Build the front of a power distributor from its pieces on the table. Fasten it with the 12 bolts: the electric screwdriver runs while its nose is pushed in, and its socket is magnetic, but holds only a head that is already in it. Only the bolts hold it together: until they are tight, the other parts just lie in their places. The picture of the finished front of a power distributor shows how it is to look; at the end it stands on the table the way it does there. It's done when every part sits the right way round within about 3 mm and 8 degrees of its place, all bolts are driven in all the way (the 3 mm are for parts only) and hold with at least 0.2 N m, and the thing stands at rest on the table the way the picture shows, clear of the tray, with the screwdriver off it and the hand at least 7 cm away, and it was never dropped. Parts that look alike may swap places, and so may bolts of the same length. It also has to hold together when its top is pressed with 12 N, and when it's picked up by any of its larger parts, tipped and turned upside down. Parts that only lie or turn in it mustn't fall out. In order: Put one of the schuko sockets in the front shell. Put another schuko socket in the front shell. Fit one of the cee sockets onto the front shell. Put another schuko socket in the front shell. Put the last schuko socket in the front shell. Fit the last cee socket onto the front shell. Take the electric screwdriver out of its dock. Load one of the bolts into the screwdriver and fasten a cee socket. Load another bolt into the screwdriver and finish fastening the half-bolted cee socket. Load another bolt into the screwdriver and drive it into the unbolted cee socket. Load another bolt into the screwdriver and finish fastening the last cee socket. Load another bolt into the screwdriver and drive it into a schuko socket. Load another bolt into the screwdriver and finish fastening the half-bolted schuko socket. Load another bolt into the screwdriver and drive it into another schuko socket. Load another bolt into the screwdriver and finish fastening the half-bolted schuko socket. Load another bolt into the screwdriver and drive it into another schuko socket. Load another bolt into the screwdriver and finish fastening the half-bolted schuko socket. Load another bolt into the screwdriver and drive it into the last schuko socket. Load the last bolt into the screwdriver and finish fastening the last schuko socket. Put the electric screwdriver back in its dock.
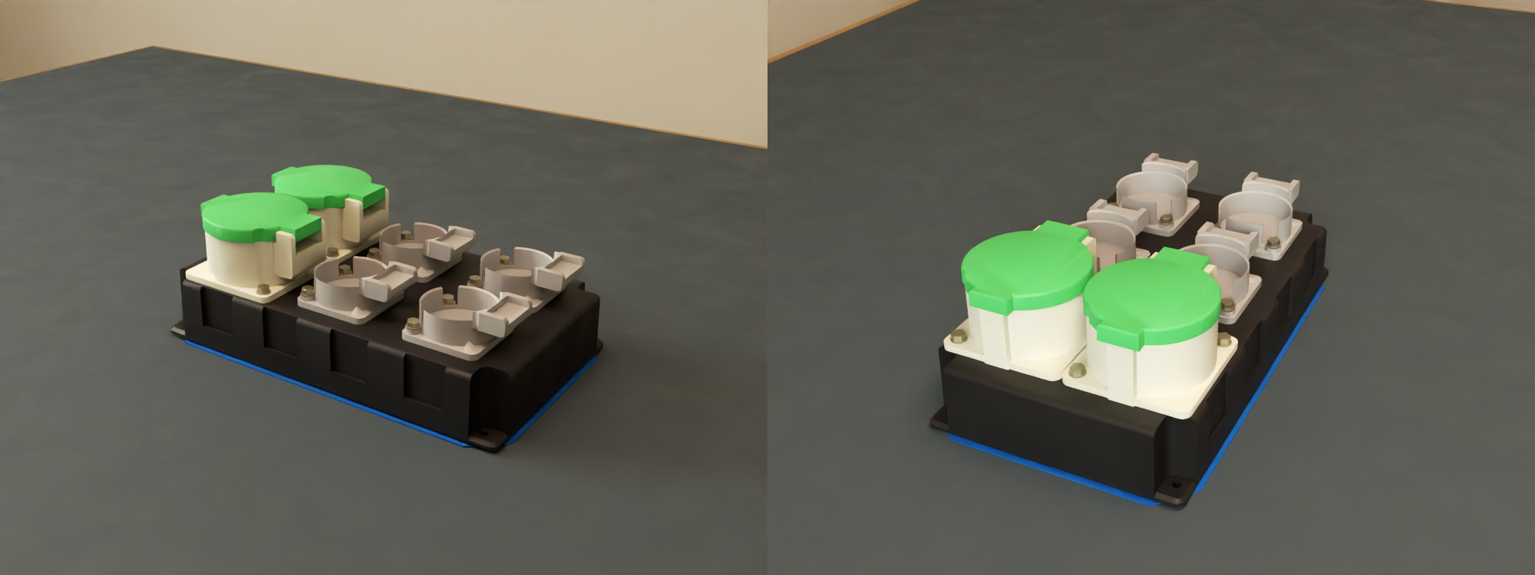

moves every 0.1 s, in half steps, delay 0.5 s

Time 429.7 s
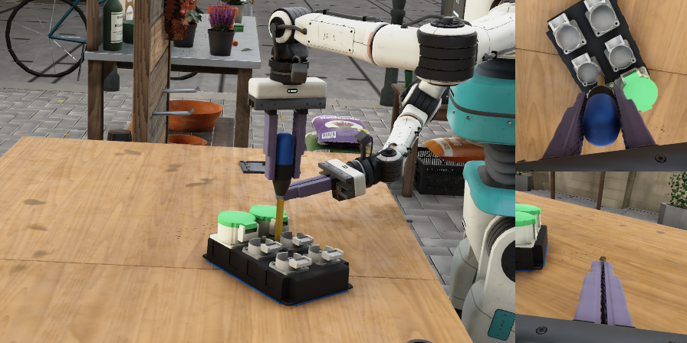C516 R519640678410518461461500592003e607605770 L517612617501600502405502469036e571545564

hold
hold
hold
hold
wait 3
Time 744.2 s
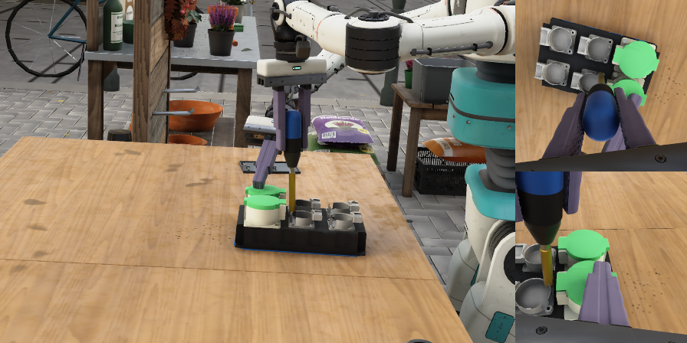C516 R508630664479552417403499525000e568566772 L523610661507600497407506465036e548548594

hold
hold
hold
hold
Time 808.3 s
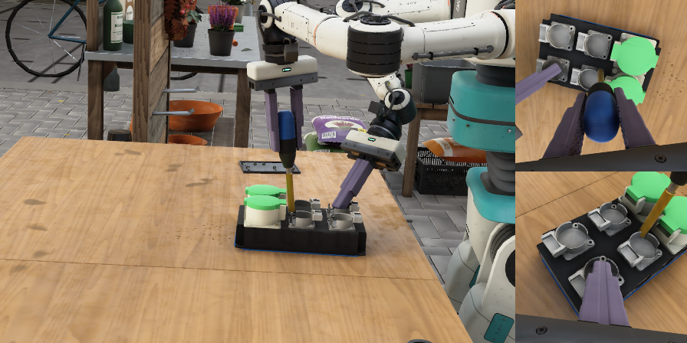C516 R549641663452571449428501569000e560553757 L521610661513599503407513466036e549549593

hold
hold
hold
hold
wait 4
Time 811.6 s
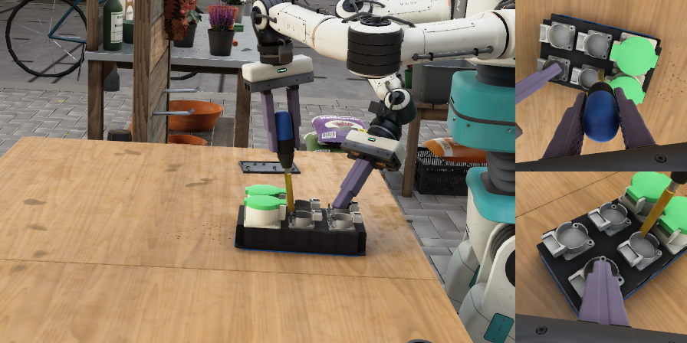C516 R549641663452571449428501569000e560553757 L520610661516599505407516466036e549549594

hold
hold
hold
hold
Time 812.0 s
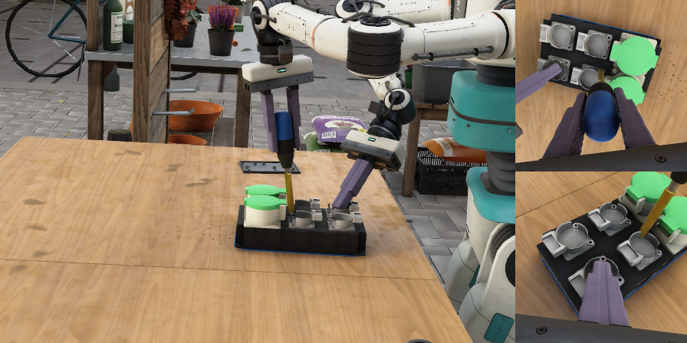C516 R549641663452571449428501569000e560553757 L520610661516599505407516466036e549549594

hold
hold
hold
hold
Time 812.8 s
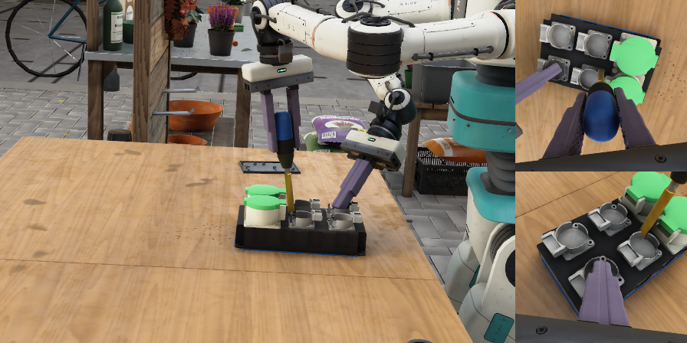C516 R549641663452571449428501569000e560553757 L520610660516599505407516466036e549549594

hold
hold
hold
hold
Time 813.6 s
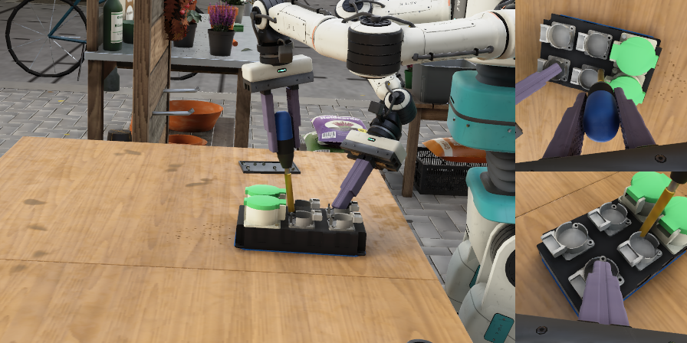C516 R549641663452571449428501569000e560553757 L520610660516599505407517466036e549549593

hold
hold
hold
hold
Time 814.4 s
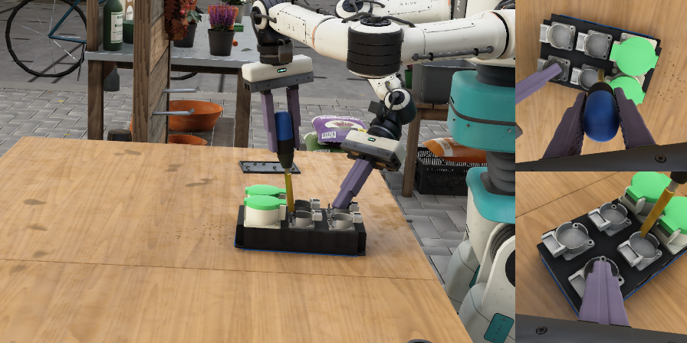C516 R549641663452571449428501569000e560553757 L520610660516599505407516466036e549549593

hold
hold
hold
hold
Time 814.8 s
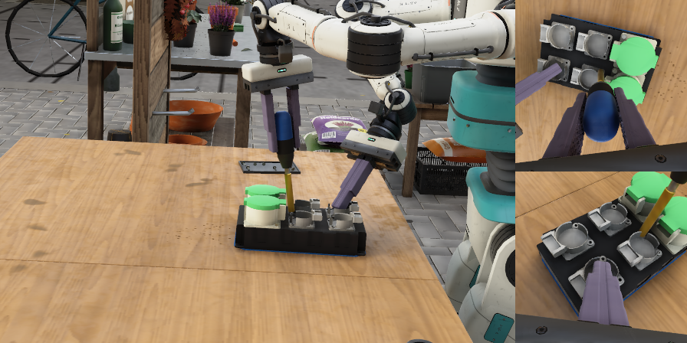C516 R549641663452571449428501569000e560553757 L520610660516599505407517466036e549549593

hold
hold
L484500495
L483500493
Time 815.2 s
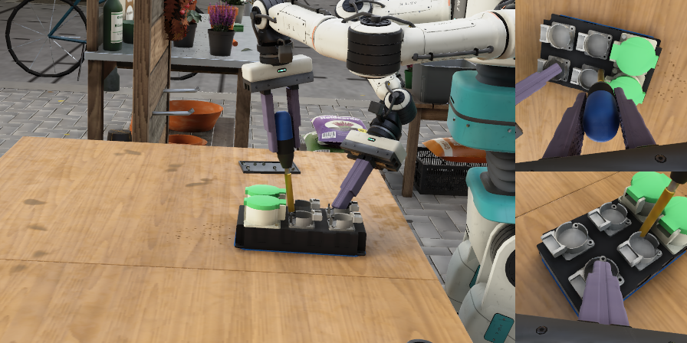C516 R549641663452571449428501569000e560553757 L520610660516599505407517466036e549549593

L482500491505496488500
L482502491
L482502491506498490500
L479502490505498488500
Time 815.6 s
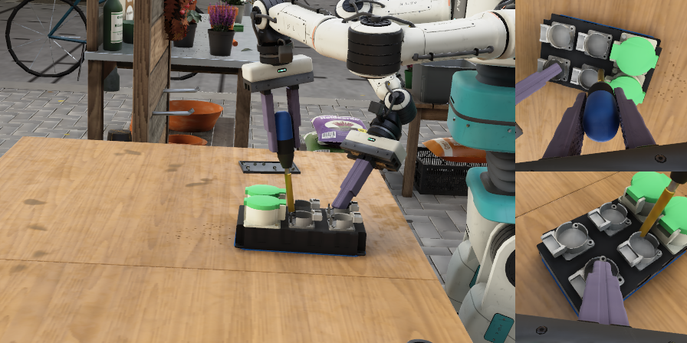C516 R549641663452571449428501569000e560553757 L520610660516599505407517466036e549549593

L479502490507496488500
R501536502 L479502490
hold
L479502490
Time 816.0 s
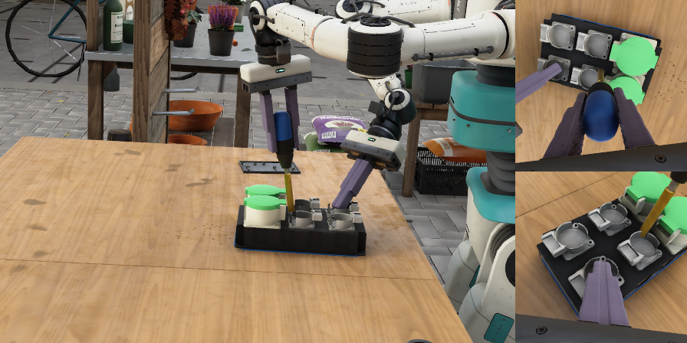C516 R549641663452571449428501569000e560553757 L519610660517598505408518466036e549549594

hold
hold
hold
L486502494503498492500
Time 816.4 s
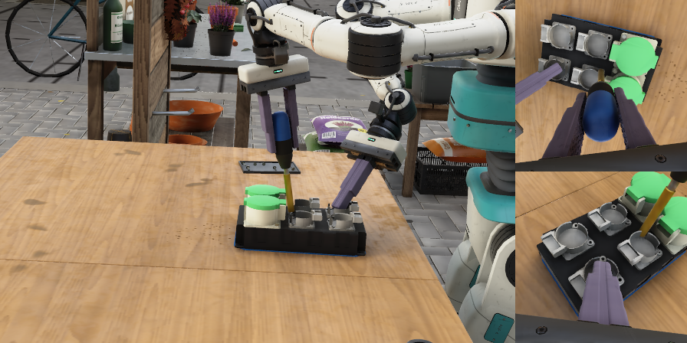C516 R549641663452571449428501569000e560553757 L519610660518598506408519467036e549550594

hold
hold
hold
hold
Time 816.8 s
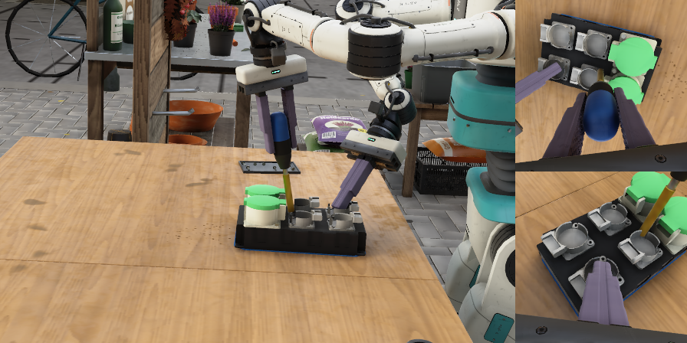C516 R549641663452571449428501569000e560553757 L518610659520598508408522466036e549550593

hold
hold
hold
hold
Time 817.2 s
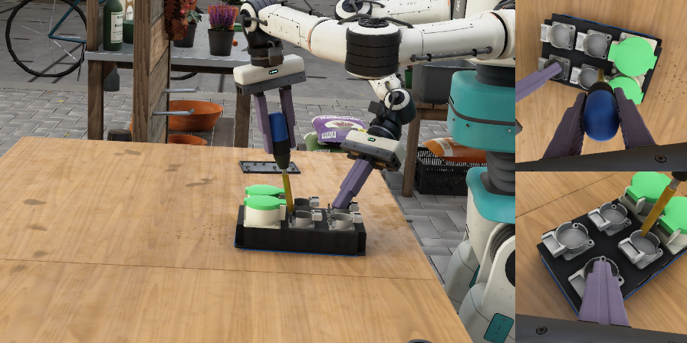C516 R549641663452571449428501569000e560553757 L518610660521598507408522466036e548550595

hold
hold
hold
hold
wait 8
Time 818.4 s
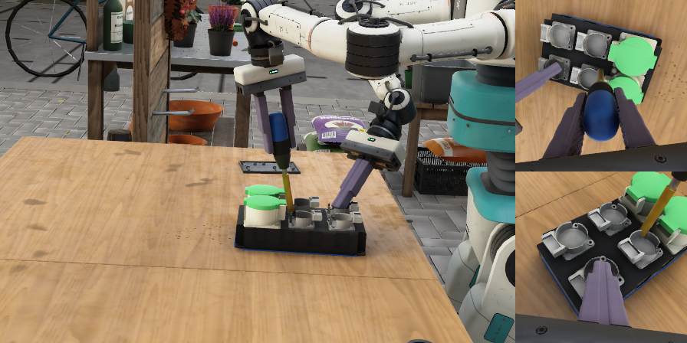C516 R549641663452571449428501569000e560553757 L518610660521598507408522466036e549550594

hold
hold
hold
hold
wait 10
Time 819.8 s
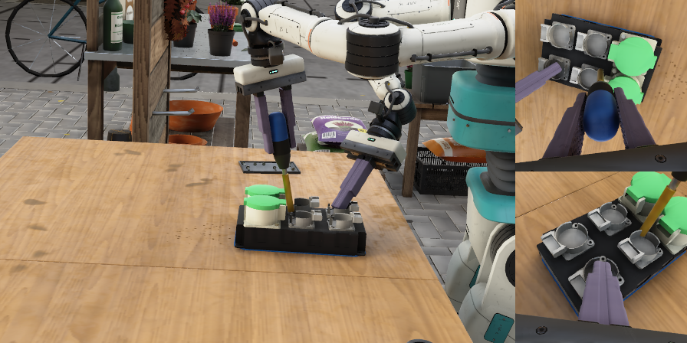C516 R549641663452571449428501569000e560553757 L518610660521598507408522466036e549550594

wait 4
L487502491
L487502491505498493500
L486504489
L486504489505496493500
L484504490505496491500
L485504492503498492500
hold
L490504494503500496500
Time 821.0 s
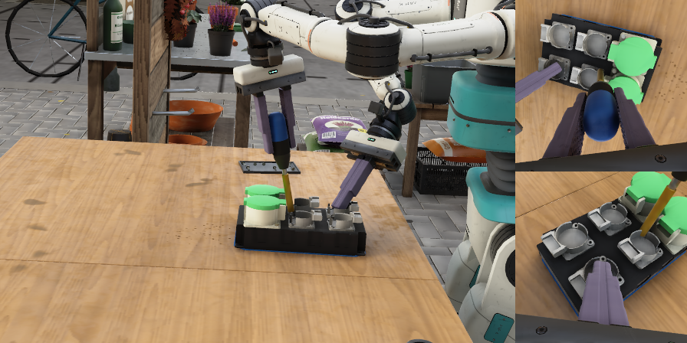C516 R549641663452571449428501569000e560553757 L517610660521597507408522466036e549550595

L488504495
hold
L490504494501498497500
hold
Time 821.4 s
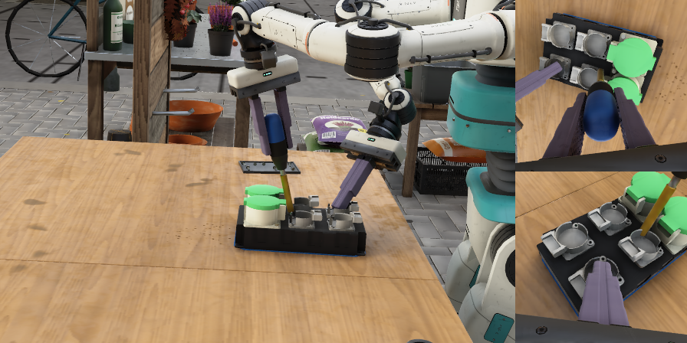C516 R549641663452571449428501569000e560553757 L516610659524596510410526466036e548551595

hold
hold
hold
hold
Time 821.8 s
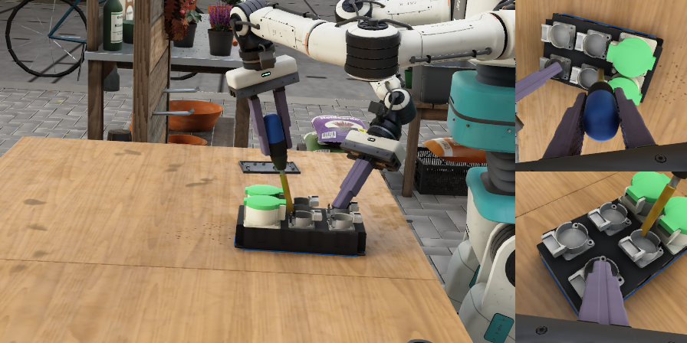C516 R549641663452571449428501569000e560553757 L516611659525596510410527467036e548551595

hold
hold
hold
hold
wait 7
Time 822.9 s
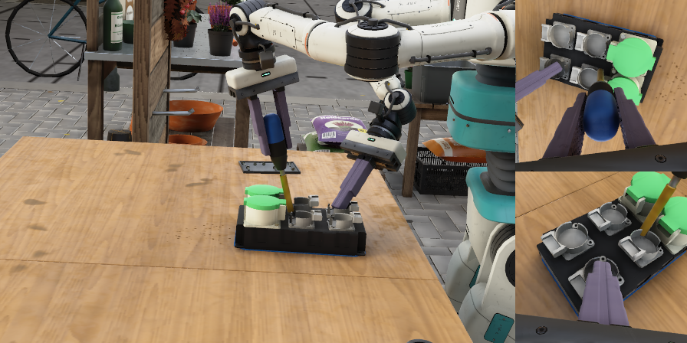C516 R549641663452571449428501569000e560553757 L516611659525596510410527467036e548551595

hold
hold
hold
hold
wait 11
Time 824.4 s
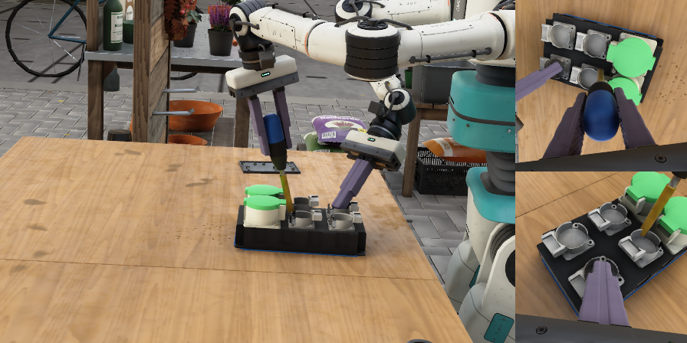C516 R549641663452571449428501569000e560553757 L516611659525596510410527467036e548551595

hold
hold
hold
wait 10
L490504494503498496500
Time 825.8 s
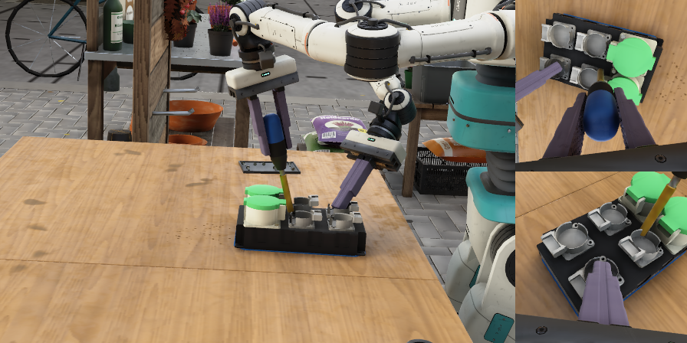C516 R549641663452571449428501569000e560553757 L516611659525596510410527467036e548551595

L489504492
L488504490504498496500
L487504491
L487504491504498494500
L486504489504498494500
L485504487505498493500
L485504487
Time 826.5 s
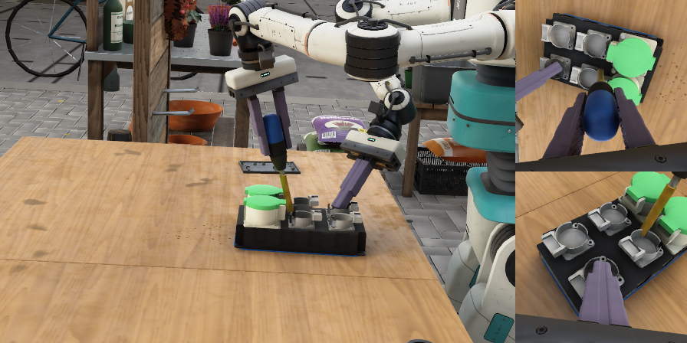C516 R549641663452571449428501569000e560553757 L516611659526596510410528467036e548551595

L485504487
hold
hold
L486502489504496496500
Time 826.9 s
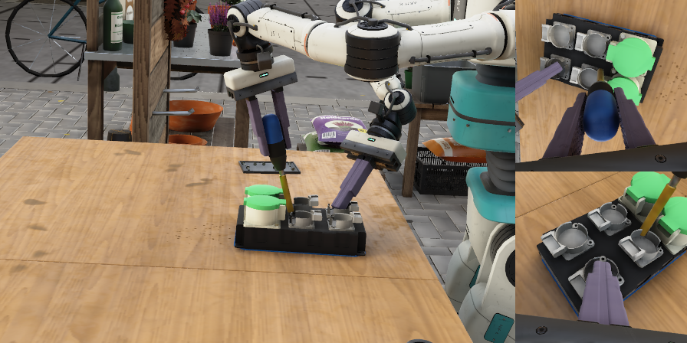C516 R549641663452571449428501569000e560553757 L515611658526596511410529467036e548551595

hold
hold
hold
hold
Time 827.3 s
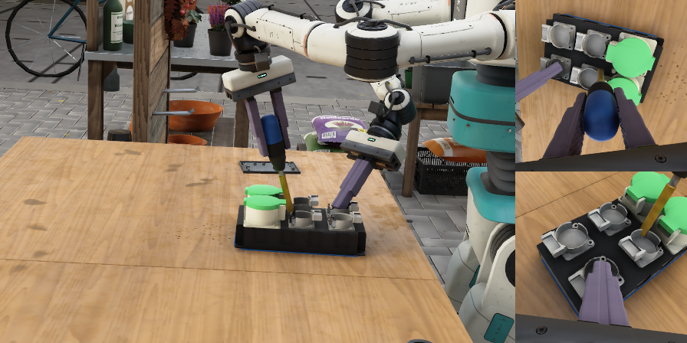C516 R549641663452571449428501569000e560553757 L515611658528595511410530468036e548551596

hold
hold
hold
L486502489
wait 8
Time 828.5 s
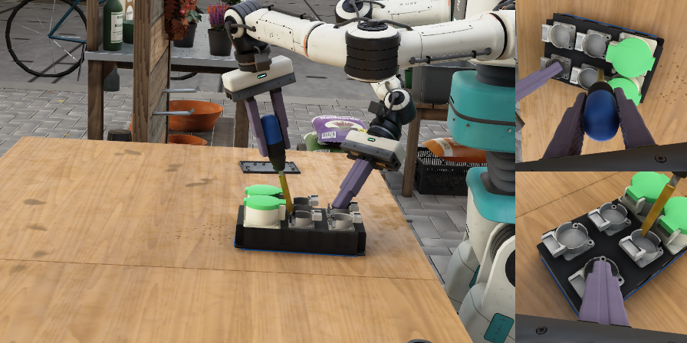C516 R549641663452571449428501569000e560553757 L515611658528595512410530467036e548551595

hold
hold
hold
hold
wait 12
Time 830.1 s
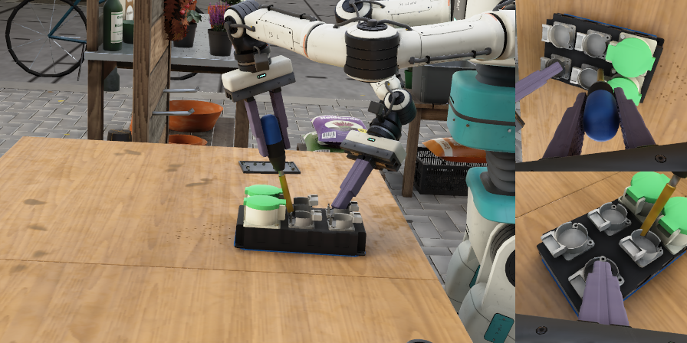C516 R549641663452571449428501569000e560553757 L515611658528595512410530467036e548551596

hold
hold
hold
hold
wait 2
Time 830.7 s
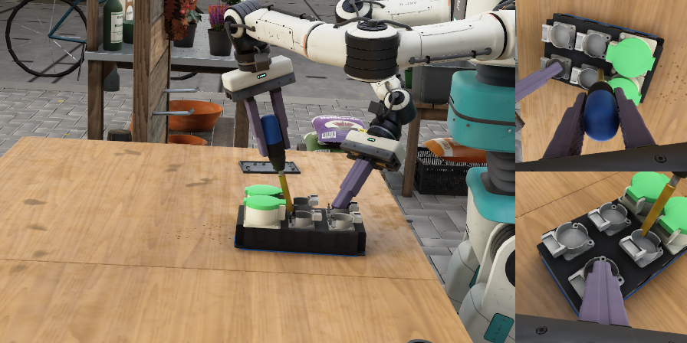C516 R549641663452571449428501569000e560553757 L515611658528595512410530467036e548551596

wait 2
L485504487504498494500
L482504487505498493500
L482504487505496493500
L481504485505496493500
L481504485505496493500
L479506486505496493500
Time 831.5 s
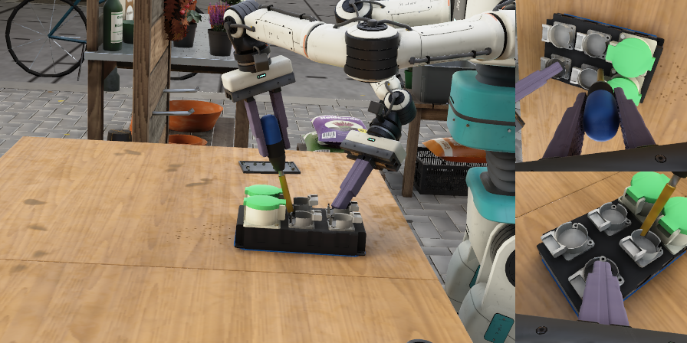C516 R549641663452571449428501569000e560553757 L515611658528595512410530467036e548551596

L479504484506496490500
hold
hold
hold
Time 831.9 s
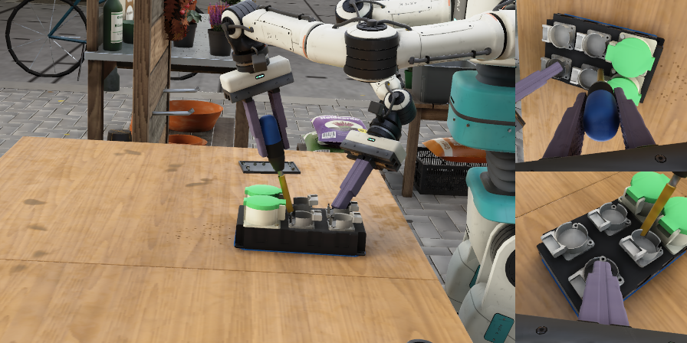C516 R549641663452571449428501569000e560553757 L515611658529595512411531468036e548551596

hold
hold
hold
hold
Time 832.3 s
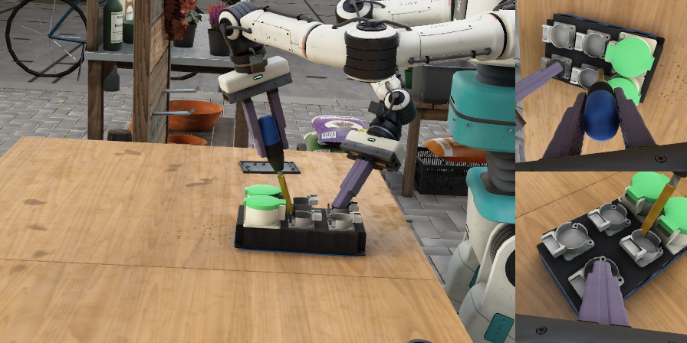C516 R549641663452571449428501569000e560553757 L514611658530595513411532469036e548552597

hold
hold
L481504485
hold
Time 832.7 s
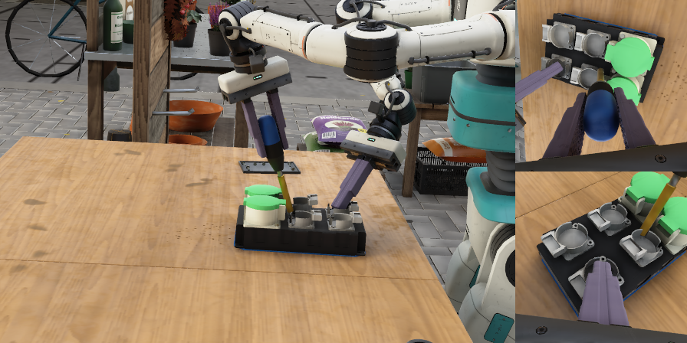C516 R549641663452571449428501569000e560553757 L514611658530595513411533469036e548552597

hold
hold
hold
hold
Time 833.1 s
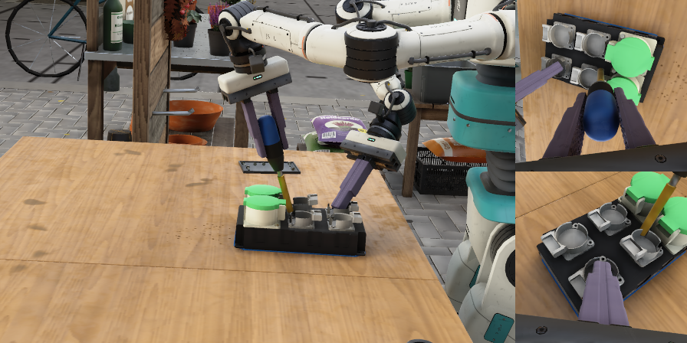C516 R549641663452571449428501569000e560553757 L514611658530595513411533469036e548552597

hold
hold
hold
hold
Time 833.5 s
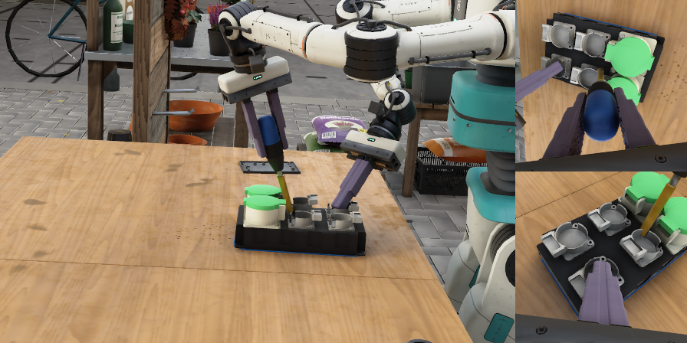C516 R549641663452571449428501569000e560553757 L514611658530594513411533469036e548552597

hold
hold
hold
hold
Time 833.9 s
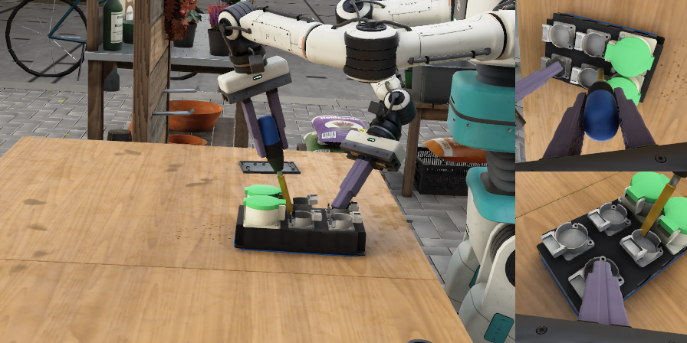C516 R549641663452571449428501569000e560553757 L514611658530595513411533469036e548552597

hold
hold
hold
hold
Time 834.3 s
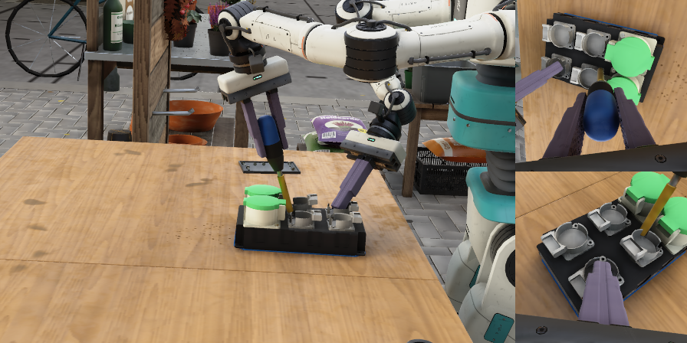C516 R549641663452571449428501569000e560553757 L514611658530594513411533469036e548552597

hold
hold
hold
hold
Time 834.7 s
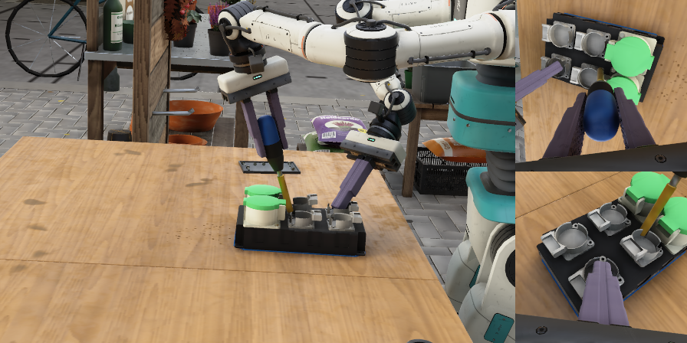C516 R549641663452571449428501569000e560553757 L514611658530595513411533469036e548552597

hold
hold
hold
hold
hold
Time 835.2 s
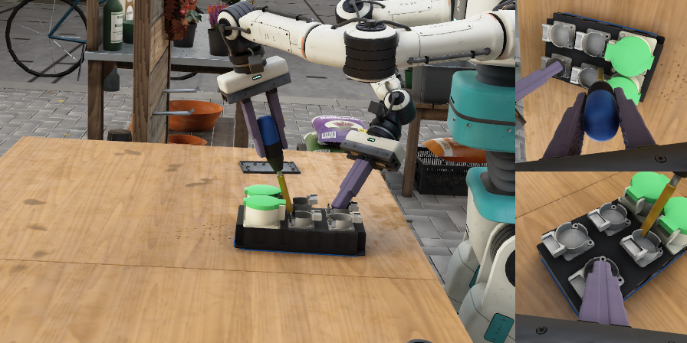C516 R549641663452571449428501569000e560554757 L514611658530594513411533469036e548552597

hold
hold
hold
hold
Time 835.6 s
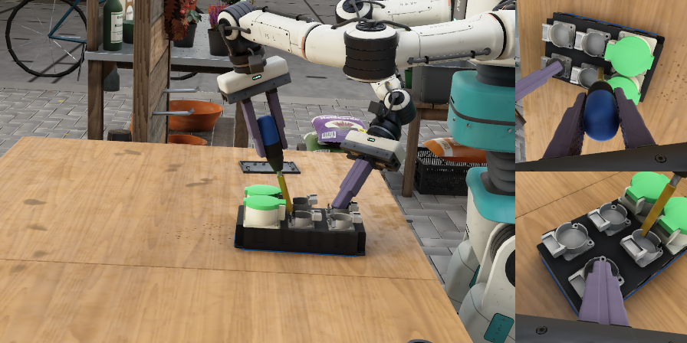C516 R549641663452571449428501569000e560554757 L514611658530594513411533469036e548552597

hold
hold
hold
hold
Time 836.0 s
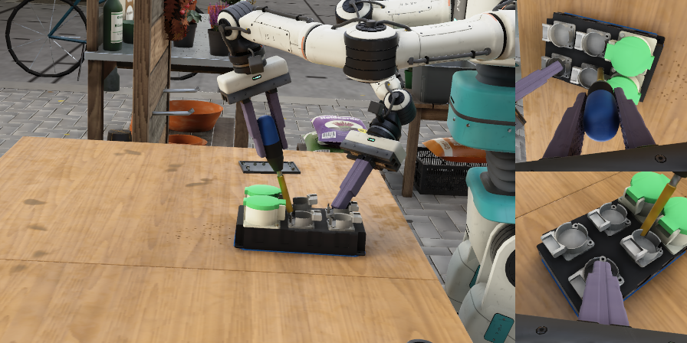C516 R549641663452571449428501569000e560554757 L514611658530594514411533469036e548552597

L482504482
L482506482505496491500
L480506481
L480506481506496490500
L477506480
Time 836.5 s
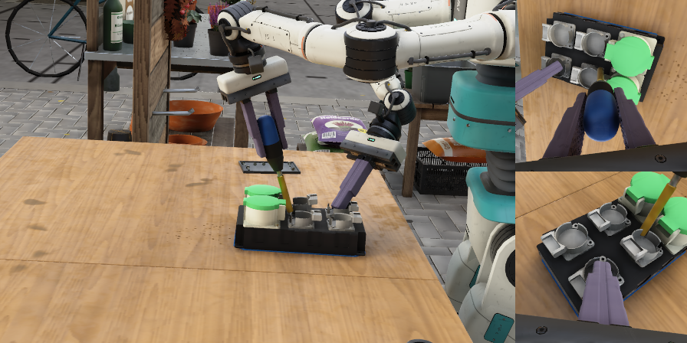C516 R549641663452571449428501569000e560554757 L514611658530594514411533469036e548552597

L477506480505494488500
L476506478505494488500
L476506478
hold
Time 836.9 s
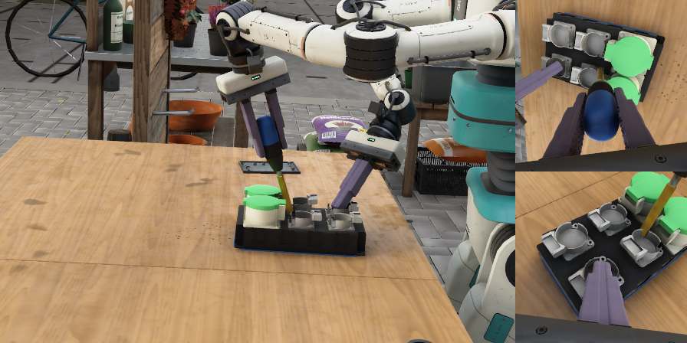C516 R549641663451571449428501569000e560554757 L514611658531594514411534469036e548552597

L478506478506494490500
hold
R504538503
hold
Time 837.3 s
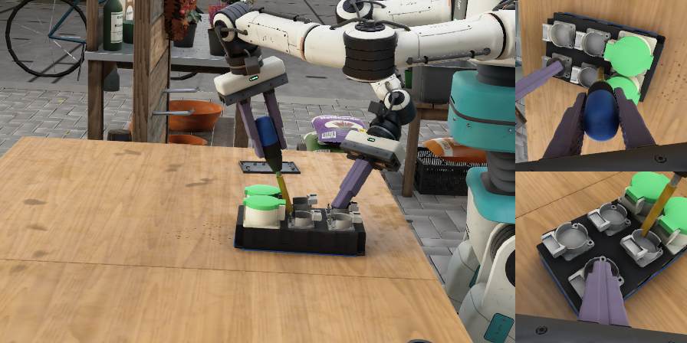C516 R549641663451571449428501569000e560554757 L513611658532594514411535469036e547552598

hold
hold
hold
hold
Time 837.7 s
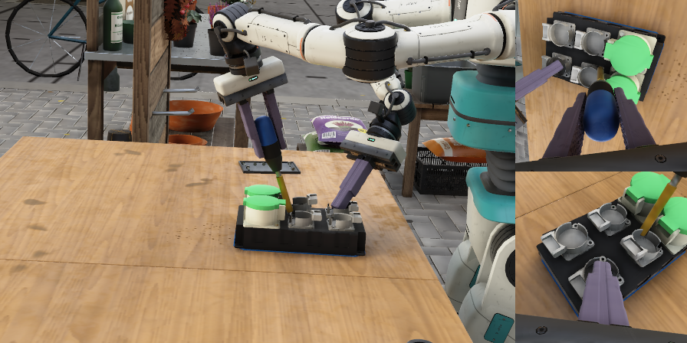C516 R549641663451571449428501569000e560554757 L513611658532594515411535470036e547552598

hold
hold
hold
hold
hold
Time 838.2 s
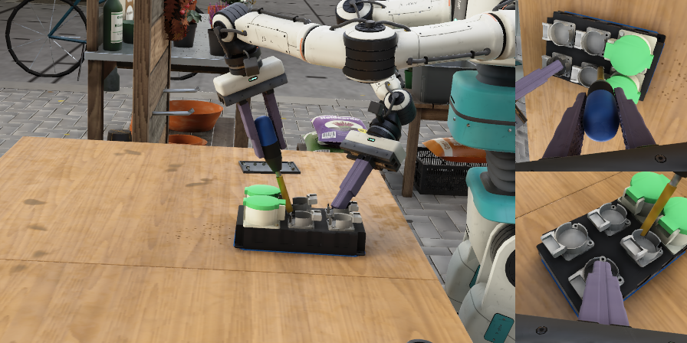C516 R549641663451571449428501569000e560554757 L513611658532593515412535470036e547552598

hold
L480506477
hold
hold
